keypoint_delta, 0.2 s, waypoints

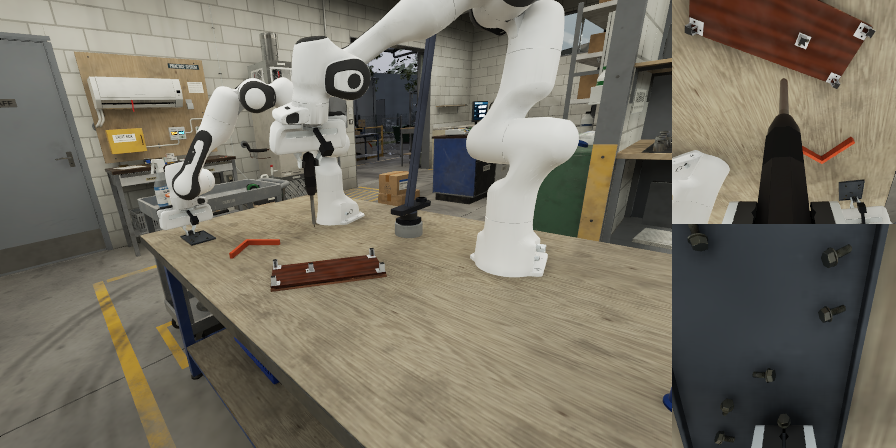R -632 387 1247, 0 100 0, -75 0 -67, 2. L -77 93 849, -13 96 25, -88 1 -48, 29. Camera 1168, -2 30 95, 100 7 0

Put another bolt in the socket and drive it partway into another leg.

R500502500497499497503499503 L500499500526500514474501486
